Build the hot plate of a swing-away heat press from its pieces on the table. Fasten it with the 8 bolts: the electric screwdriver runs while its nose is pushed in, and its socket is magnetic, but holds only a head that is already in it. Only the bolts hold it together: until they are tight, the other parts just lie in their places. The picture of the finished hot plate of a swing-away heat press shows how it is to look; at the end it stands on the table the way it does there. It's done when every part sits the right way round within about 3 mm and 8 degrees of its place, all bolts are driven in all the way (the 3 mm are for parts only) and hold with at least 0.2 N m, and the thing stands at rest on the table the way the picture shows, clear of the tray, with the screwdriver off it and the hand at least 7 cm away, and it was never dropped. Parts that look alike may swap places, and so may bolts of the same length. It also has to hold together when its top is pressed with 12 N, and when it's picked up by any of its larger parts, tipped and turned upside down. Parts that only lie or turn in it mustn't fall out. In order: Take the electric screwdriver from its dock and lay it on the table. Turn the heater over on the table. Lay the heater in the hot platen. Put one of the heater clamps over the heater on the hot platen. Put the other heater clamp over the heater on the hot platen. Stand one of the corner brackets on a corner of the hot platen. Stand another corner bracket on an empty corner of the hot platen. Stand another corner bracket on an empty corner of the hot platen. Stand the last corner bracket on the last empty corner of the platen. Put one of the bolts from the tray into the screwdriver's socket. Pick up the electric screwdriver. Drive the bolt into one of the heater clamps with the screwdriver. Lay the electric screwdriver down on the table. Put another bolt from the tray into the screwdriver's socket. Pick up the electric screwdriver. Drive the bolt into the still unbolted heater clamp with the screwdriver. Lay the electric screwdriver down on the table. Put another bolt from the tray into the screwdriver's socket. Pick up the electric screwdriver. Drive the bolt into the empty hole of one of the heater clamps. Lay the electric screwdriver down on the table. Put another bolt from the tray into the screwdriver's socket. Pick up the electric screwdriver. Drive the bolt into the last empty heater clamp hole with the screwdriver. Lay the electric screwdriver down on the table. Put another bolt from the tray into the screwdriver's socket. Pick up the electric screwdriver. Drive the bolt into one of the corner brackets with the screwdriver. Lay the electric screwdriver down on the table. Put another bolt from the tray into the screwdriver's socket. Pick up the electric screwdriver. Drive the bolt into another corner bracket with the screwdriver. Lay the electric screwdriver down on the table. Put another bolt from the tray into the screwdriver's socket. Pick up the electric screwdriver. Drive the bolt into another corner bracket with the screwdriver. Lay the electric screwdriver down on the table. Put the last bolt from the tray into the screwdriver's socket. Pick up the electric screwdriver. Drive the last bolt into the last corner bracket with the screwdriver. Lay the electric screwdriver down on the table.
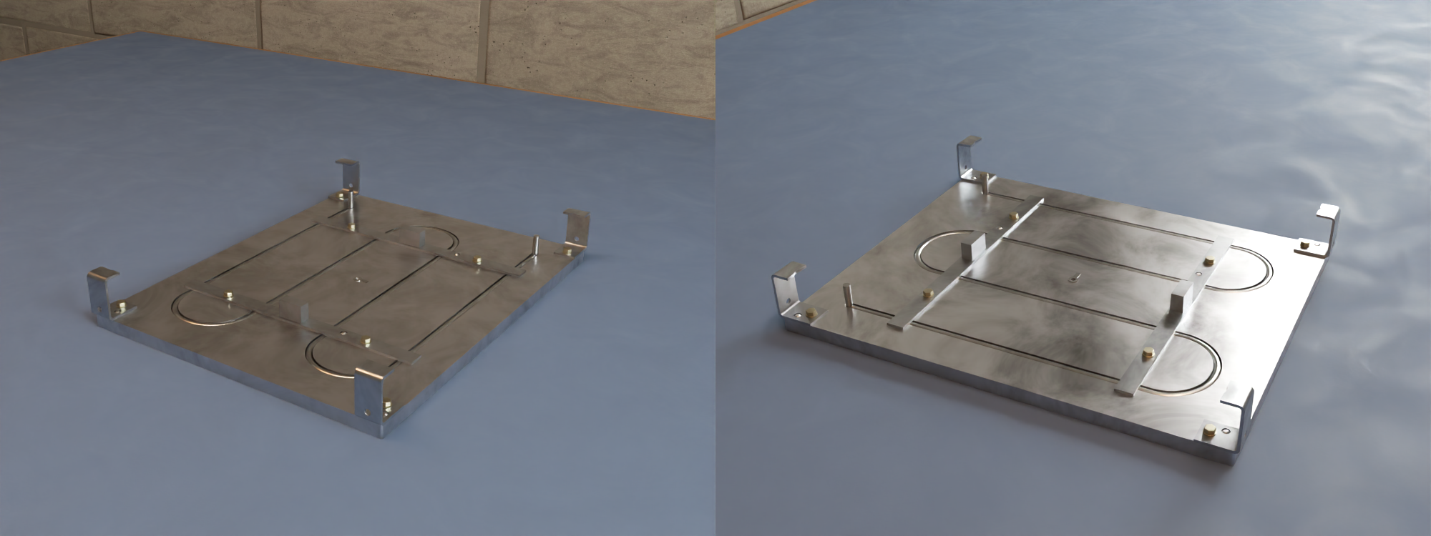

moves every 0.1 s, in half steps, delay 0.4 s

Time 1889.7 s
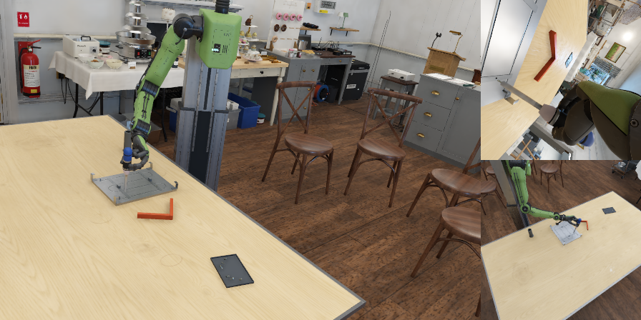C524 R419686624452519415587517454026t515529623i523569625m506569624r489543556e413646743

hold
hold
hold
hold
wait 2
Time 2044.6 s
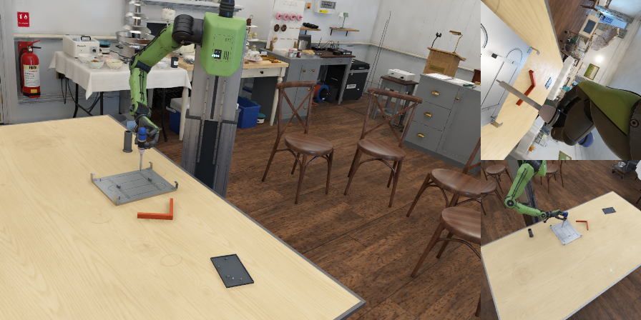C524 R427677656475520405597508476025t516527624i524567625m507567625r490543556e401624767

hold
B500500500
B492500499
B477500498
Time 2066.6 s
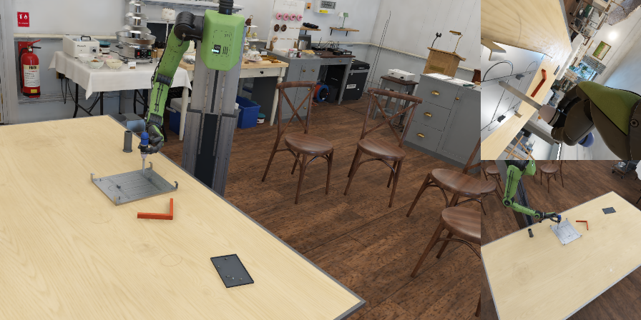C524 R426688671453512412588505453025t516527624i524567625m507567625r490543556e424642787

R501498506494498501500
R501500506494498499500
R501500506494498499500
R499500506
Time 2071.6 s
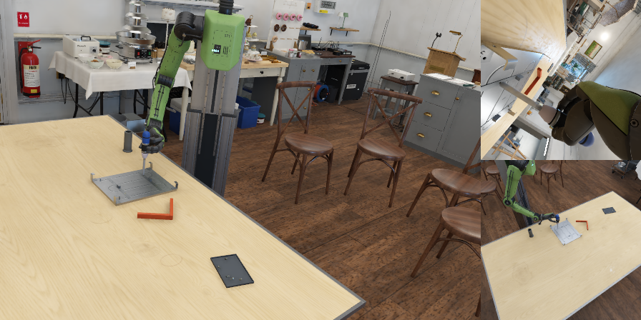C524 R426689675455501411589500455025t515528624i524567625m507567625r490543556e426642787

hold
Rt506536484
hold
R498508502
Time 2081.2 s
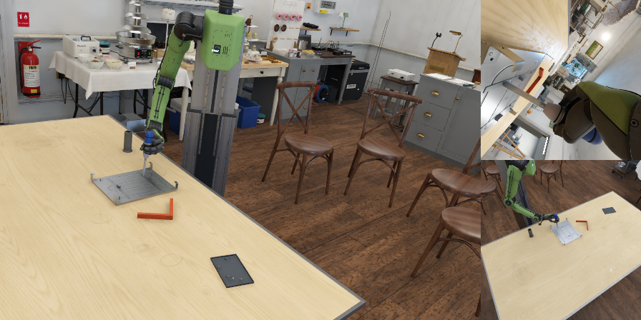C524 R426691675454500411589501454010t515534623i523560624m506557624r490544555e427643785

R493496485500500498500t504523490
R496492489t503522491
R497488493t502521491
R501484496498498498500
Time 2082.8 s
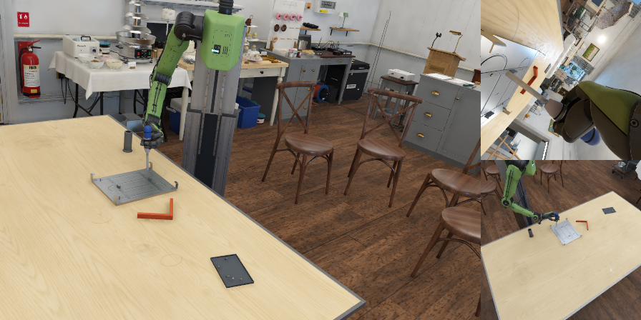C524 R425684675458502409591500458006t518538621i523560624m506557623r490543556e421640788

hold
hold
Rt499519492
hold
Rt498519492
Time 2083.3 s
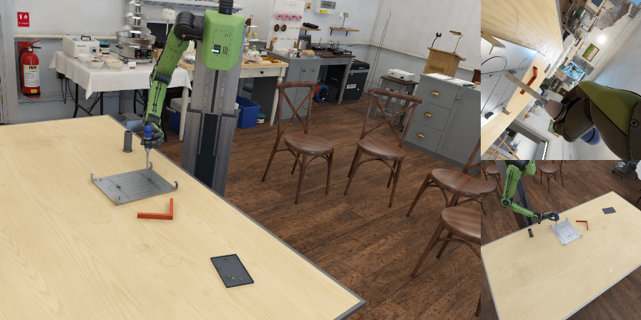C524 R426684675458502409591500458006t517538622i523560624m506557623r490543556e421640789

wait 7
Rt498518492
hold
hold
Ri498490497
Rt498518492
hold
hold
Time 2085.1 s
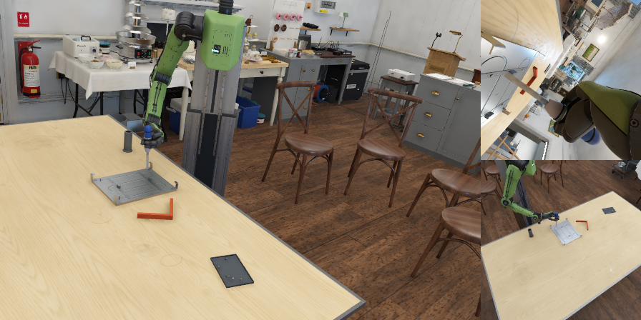C524 R425684675458502409591500458007t516538622i523560624m506557623r490543556e421640789

hold
hold
Rt499519492
hold
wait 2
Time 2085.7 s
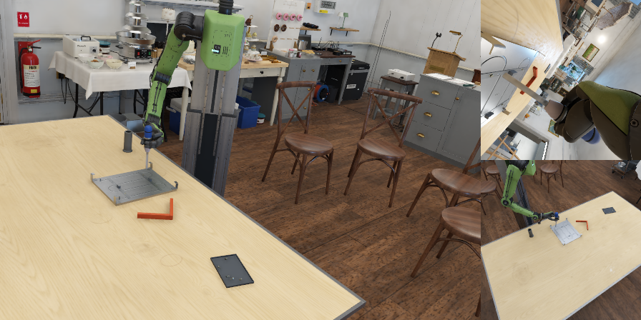C524 R425684675458502409591500458007t515537622i523559624m506557623r490543556e421640789

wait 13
R502488500500498500500
R502468500500494500500
R490458498504488499500
R468466497515482494500
R448484495526482492500
R442498496532486489500
R441506500534492490500
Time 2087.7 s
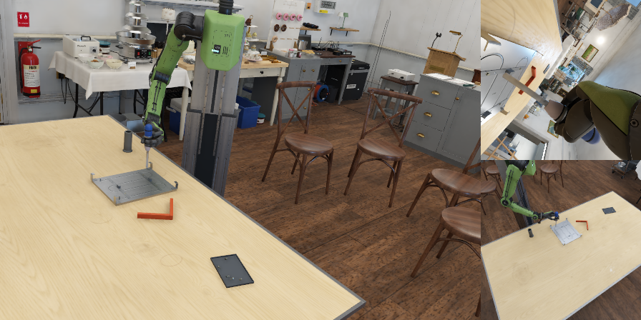C524 R426681675460502408592500460007t515537622i523559624m506557623r490543556e419639790

R447510503534498490500
R448514505536504490500
R450516508534508490500t498518493
R449516512534512490500
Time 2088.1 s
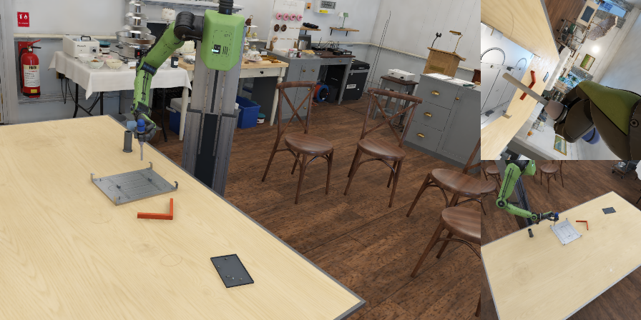C524 R417678674471519406596500471006t515537622i523559624m506557623r490543556e400628787

R451518512533516487500
R453516512531520487500
R455518515529522487500t499521491i499488496m499492497
R457516515524524488500
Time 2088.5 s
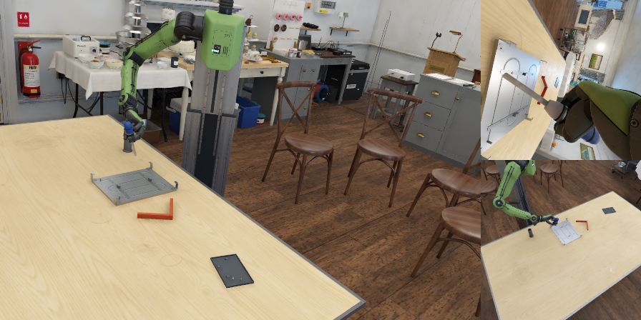C524 R406681675473544414595500470007t515537622i523559624m506557623r490543556e385616781

R459518515522526488500
R460518518522528488500t500522491i498490497
R462516518521528485500
R465516516519530485500
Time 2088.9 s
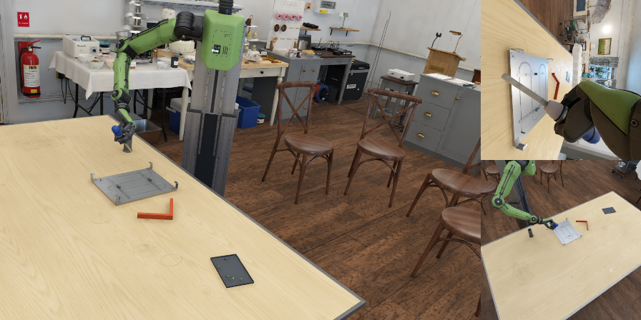C524 R395686679468564430591499458006t514537622i523559623m506557623r490543556e378608777

R467516517517530487500
R469516517515532486500i499489496
R471514517513532486500
R470514519513532486500
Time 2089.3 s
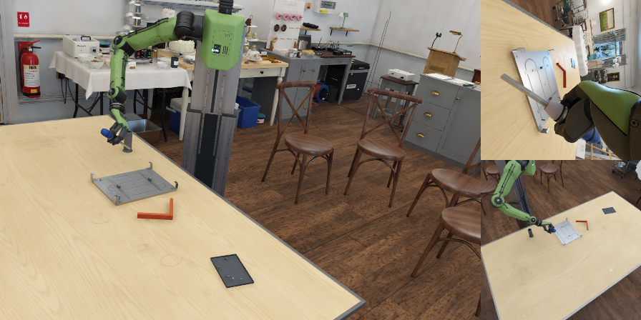C524 R387690683463577448580498440006t514537622i523559624m506557624r490543556e375604775

R470514519511532486500
R473514518511532486500
R475514518509534485500
R473512518506534487500
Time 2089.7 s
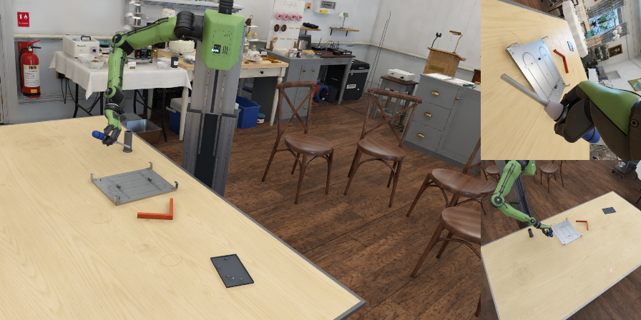C524 R380694688462586465564498424006t514537622i524558624m506557624r490543556e375603774

R472512520506534487500
R474514520504534487500t501522491
R476516522504536487500
R476516520504536487500
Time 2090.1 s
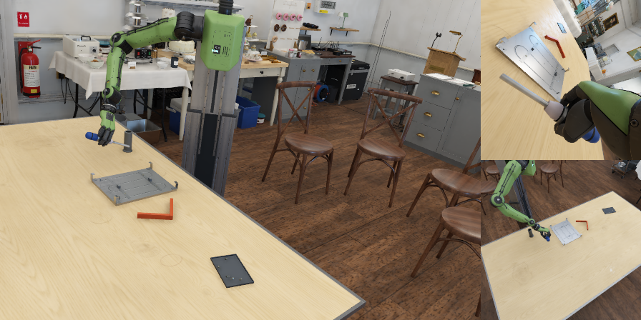C524 R374698692465592481544498410006t514537622i524558624m506557624r490543556e374602773

R478516523504534489500
R478514523504534489500
R480514521502536488500
R478514523502536488500
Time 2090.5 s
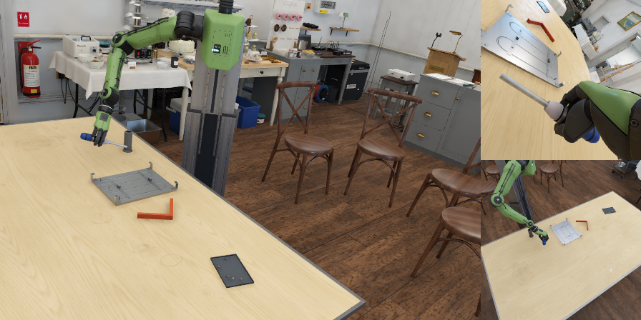C524 R368701697471595492520498402006t514537622i524558624m506557624r490543556e375603775

R480516523500536488500
R480516523500534490500
R479518525500536490500
R479518525500536490500t502522491
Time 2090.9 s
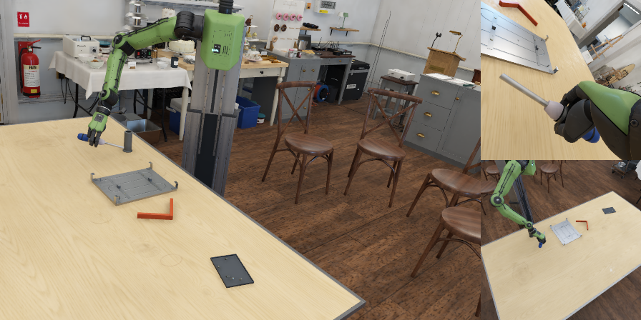C524 R364705703479598500495499400006t514537622i524558624m506557624r490543556e376604776

R481518527498536489500
R483518526497536491500
R483520528497536491500
R488516522497528493500
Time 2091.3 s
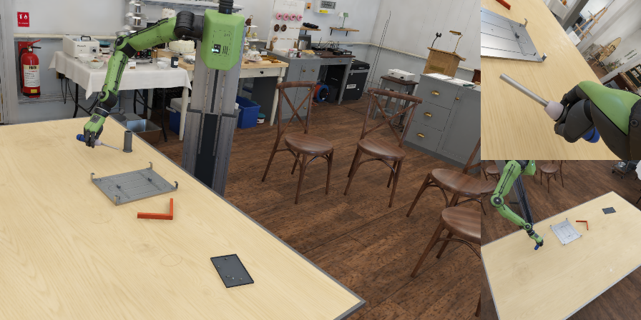C524 R360709708488599504469500405006t514537622i524558623m506557624r490543556e378606778

R494508511498514498500i497489496
R500500500500504500500
hold
hold
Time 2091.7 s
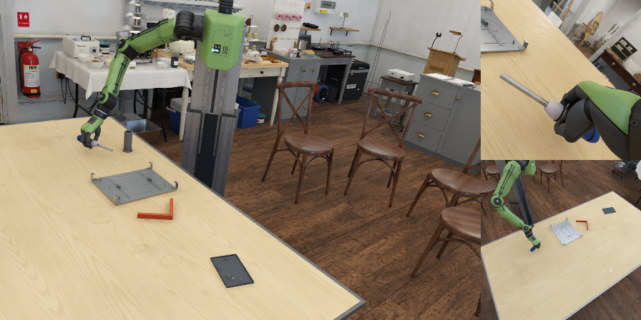C524 R357713714497600505446502416006t514537622i524558624m506557624r490543556e380609780

hold
hold
R500498500
hold
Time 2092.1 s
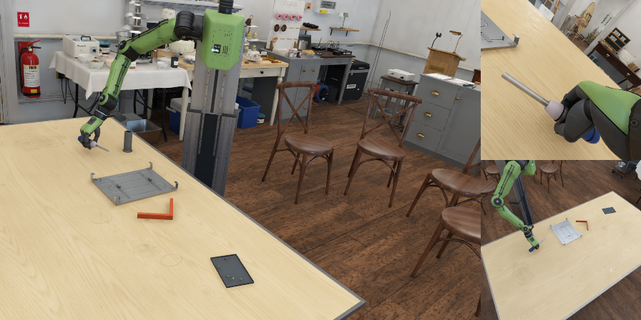C524 R356714715498600504440502420006t514537622i523558624m505557624r490543556e381610780

hold
hold
hold
hold
hold
hold
Rm500492496
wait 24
Rt503521491
hold
hold
Rt502521492
hold
hold
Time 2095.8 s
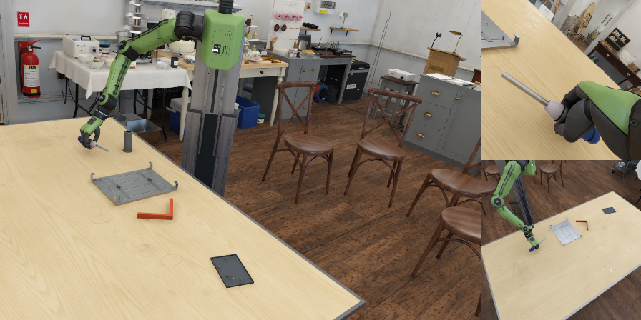C524 R356714716498600504440502420005t515537622i523558624m506556624r490543556e381610780

hold
hold
R500502500502502502500
R500510498501506504500
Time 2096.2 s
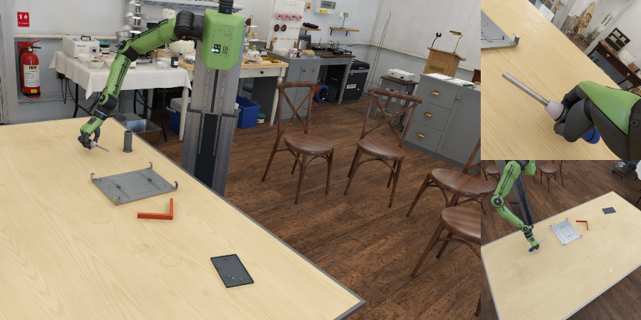C524 R356714716498600504440502420005t515537622i523558624m506556624r490543556e381610780

R500518498503506505500
R500522498503506505500
R502522498
R500518498502502502500
R500514498
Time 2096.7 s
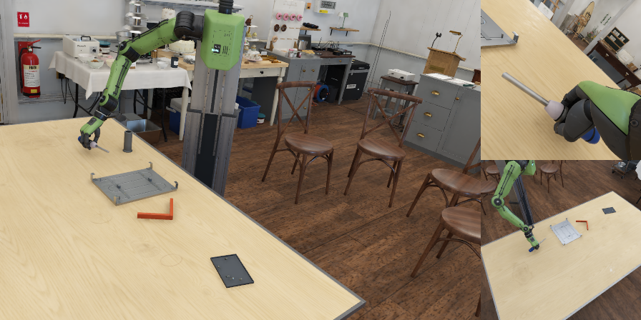C524 R356715716497600505439502421005t515537622i523558624m506556624r490543556e382612780

R500510498
hold
R500500500
hold
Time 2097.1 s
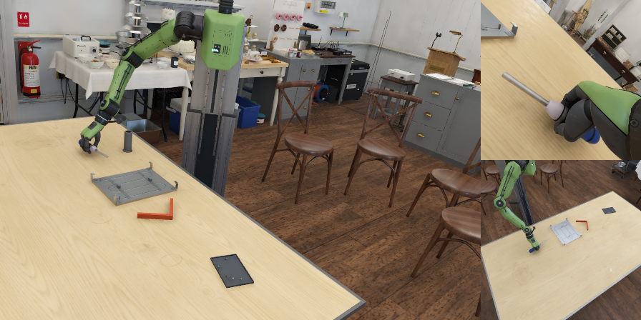C524 R356720715495600507437502423005t515537622i523558624m506556624r490543556e386618780

R500498500
hold
hold
R500500500t501513495i499493498m500495498
Rt500502500i500499500m500499500
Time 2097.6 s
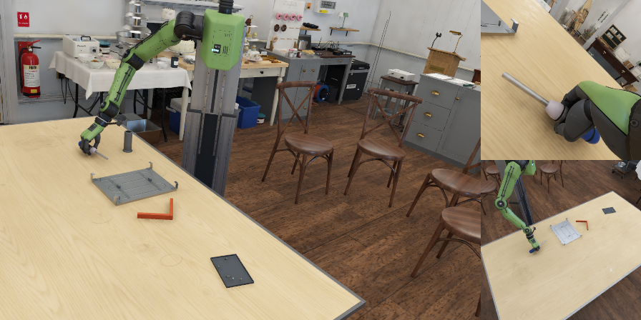C524 R356722715495600507437502423005t515537622i523558623m506556624r490543556e387620779

Rt500499500i500501500m500501500
Rt500498500i500503500m500502500
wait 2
Rt501499499i500504501m500502499
Ri500504501m500502499
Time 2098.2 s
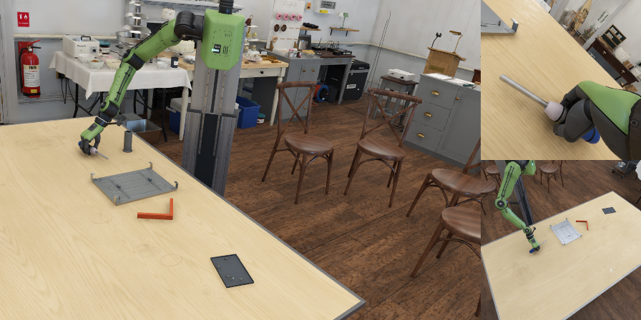C524 R356722715494600507437502423010t514534623i523558623m506558624r490543556e387620779

Ri500505501
hold
Rt500496501i501509502m500505500r500499503
Rt500494501i501511502m500507500r500498506
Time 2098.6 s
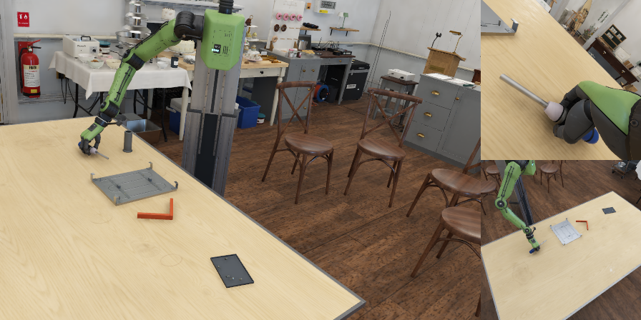C524 R356722715494600507437502423013t515532623i523560623m506561624r490543556e388620779

Rt500492502i502515503m500509501r500497507
Rt500493501i502515502m500507500r500499506
Rt500489500i501521501m500509500r500500504
Rt500493500i501520500m500505500r500500503
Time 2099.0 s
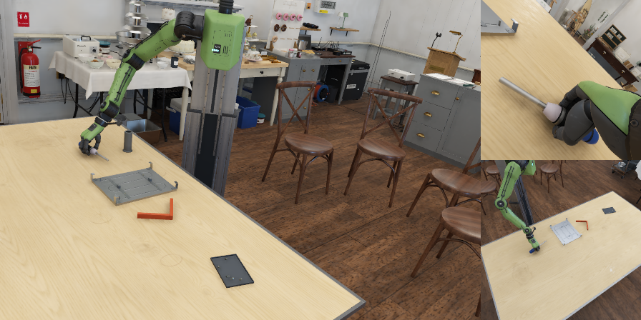C524 R356722715494600507437502423021t515529623i523563623m506565624r490542557e387620779

R500504500500500500500t500497500i500517500
Rm500500501
Rt500494500i500514498m500507500
Rm500507500
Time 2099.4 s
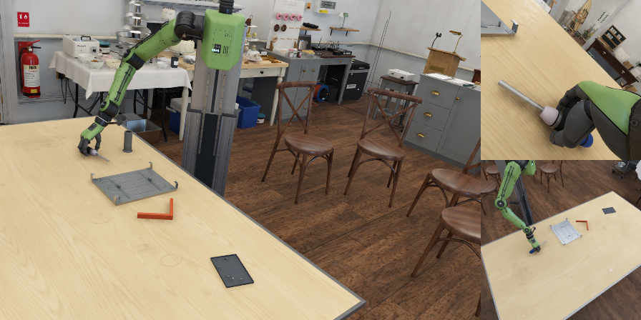C524 R356721715494600507437502423044t515518624i524578625m506576624r490540565e387619779

Ri500508499m500505500
Ri500501500
Ri500490502m500502501
Ri500486502m500502501
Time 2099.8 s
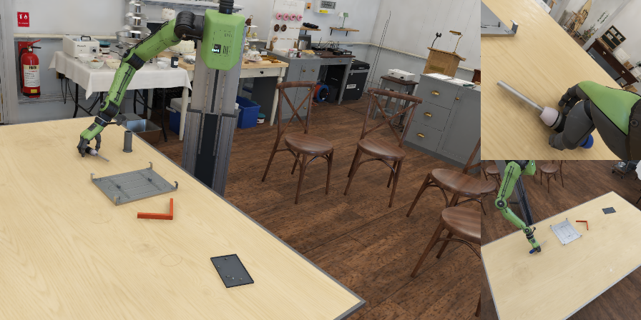C524 R356722715494600506437501423059t515514624i524594624m506580625r490540566e387620779

Ri500486501m500502501
Ri500487500
Ri500488500
Ri500490500m500500499
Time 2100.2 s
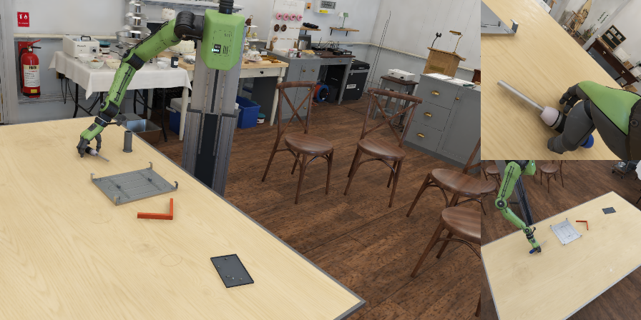C524 R356722715494600507437502423064t515510624i524595624m506583625r490540566e387620779

Ri500492500
R503498507
R504486503
R502470500i500499500
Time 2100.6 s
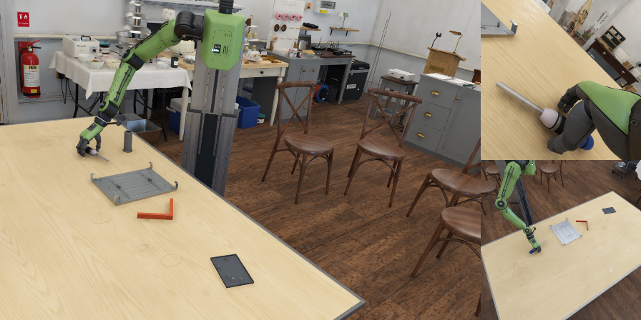C524 R355721714494600506437501423060t515510624i524584625m506584626r490540566e387620779

R500454500i500504500
R500450502i500505500
R502458500502500498500
R502472500i500502500
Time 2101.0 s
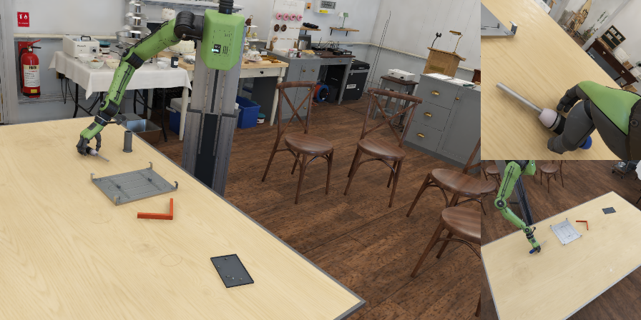C524 R356720714494600507437502423056t515510624i524578625m506584625r490540566e386619779

R502486500
hold
hold
hold
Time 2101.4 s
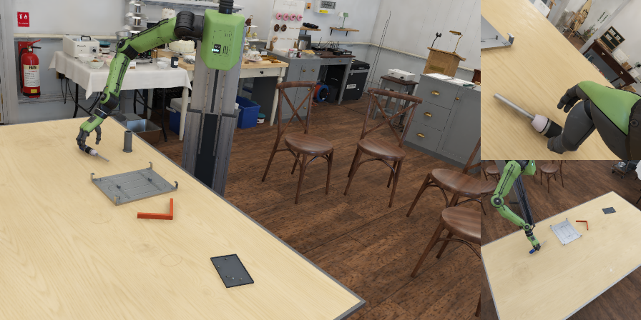C524 R356711714495600507437502423058t515510624i524582625m506584625r490540566e379608779

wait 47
Ri499502501m500498500
Rt500494501i497508501m499487495
Rt500486501i495515501m499471480
Rt500481499i494518498m499466463
Rt500484498i494513497m500475461
Ri498507498m501490472
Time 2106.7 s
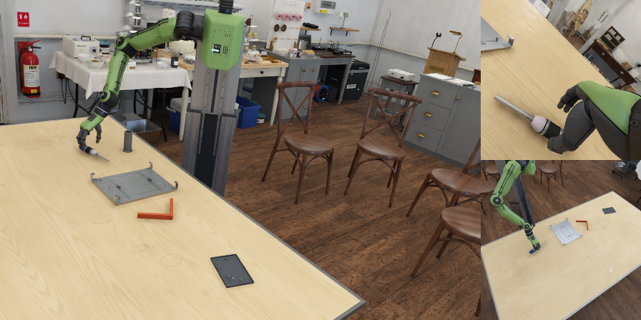C524 R356710715495600508437503423059t515510624i524584625m506584625r490540566e378606779

Ri498503499m501497487
Rm501499494
hold
Rm500500499
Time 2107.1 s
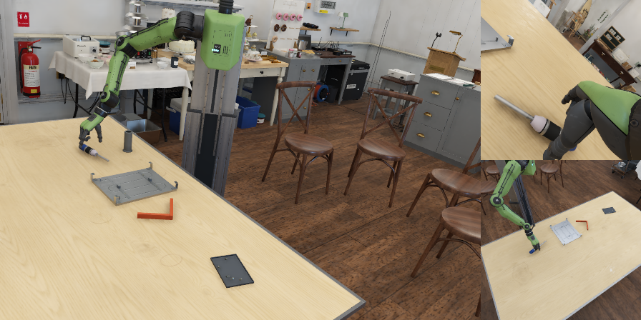C524 R356710715495600508437503423069t515491624i517603625m505546589r490540566e378606779

hold
hold
hold
hold
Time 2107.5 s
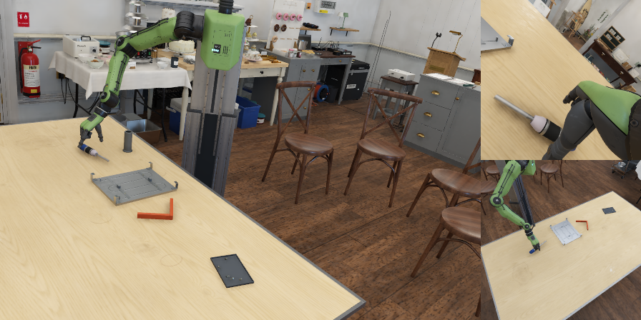C524 R356710715495600508437503423071t515488623i515604624m506543575r490540566e378606779

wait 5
R500498500500502500500t501509501i500496501
R495492495498514502500t501516501i500488501
R491486492497526504500t500515498i500488500
R490484490495532503500t500512493
R489486492493534503500t500513485i500491488
R489488492491534503500t501510485i501488482
R489488494491534503500t501511490i501490485
R490492496491534503500t501513496i501491493
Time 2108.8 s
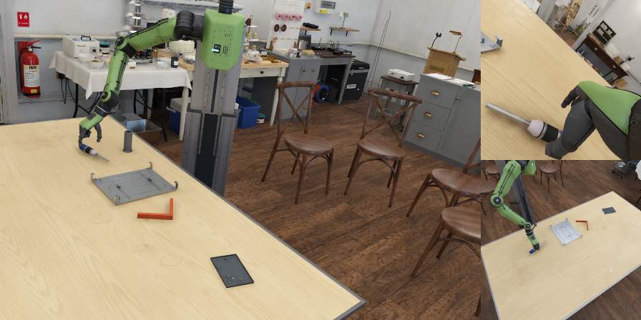C524 R355708714495600507428501431048t515504623i515591625m506543575r490540566e378606778

R490494498491534505500i501490499
R492496499491534503500t501510499i501488499
R492496499491534503500i502488500
R494498499491534503500i501495500
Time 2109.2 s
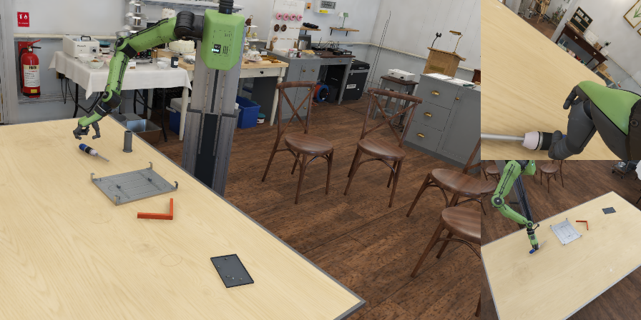C524 R352705712494600502413496451027t517518607i516577608m506543575r490540566e378607777

R492498499489534504500t500504500i500495500
R492500499489532504500t499496500i500497499
R494500499491532505500t500503497i502489495m500500497r500500498
R496502501491534505500t501512493i503484491r500500497
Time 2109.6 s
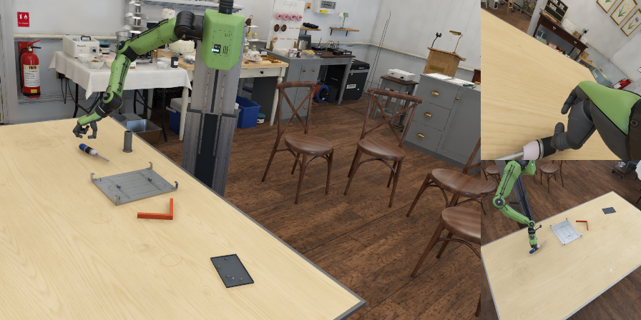C524 R351705712492600498404491474008t517530606i518563608m506543575r490540566e380611776

R495502503489534504500t503519490i504483489m500500497r500500497
R497504504489532502500t500498503i498508505m500500502r500500502
R500504502491530503500t499496504i498510505
R500502502495520503500t500495504i498509505
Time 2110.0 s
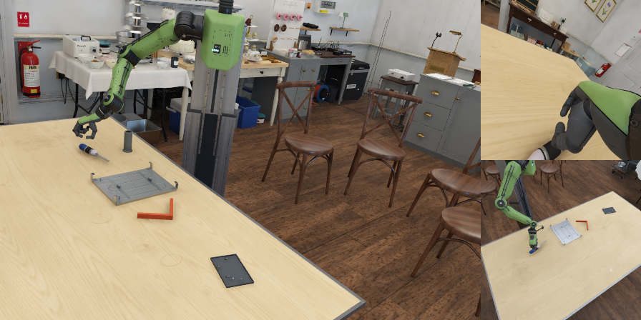C524 R349705711489599493401488499003t517532605i519555605m506543573r490540565e383615775

R500500500
hold
hold
hold
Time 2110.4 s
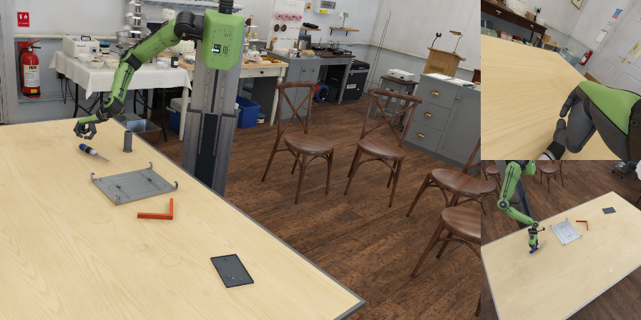C524 R349706712485598489403487522000t517535605i519558607m506543574r490540566e386620773

hold
R503498496 B500500505
R506498487500498500500 B500500516
R514496468500494498500 B500500529
R520496453501490496500 B500500541
R525494448501488496500 B500500552
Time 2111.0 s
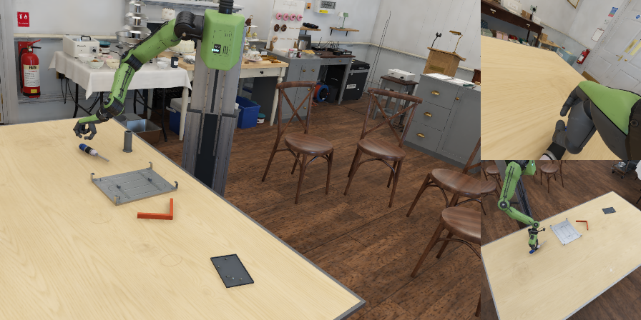C524 R349706712484598489404487523003t518534606i518560608m506543574r490540566e386621773

R527494452501490496500 B500500562
R528494458501490496500 B500500569
R526496466501492496500 B500500575
R523496473500492498500 B500500579
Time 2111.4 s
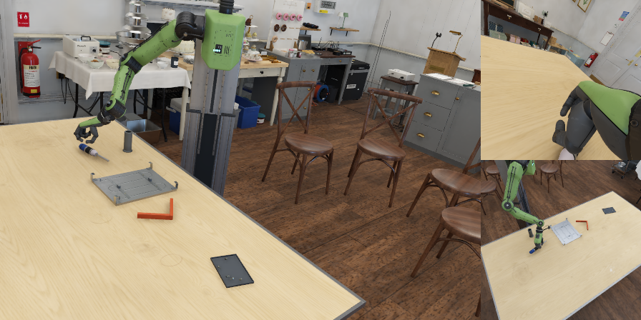C524 R356705696487598488401489512003t518534606i518560608m506543574r490540566e388623763

R518496481500494498500 B500500581
R512498488 B500500581
B500500579
R500500502 B500500575
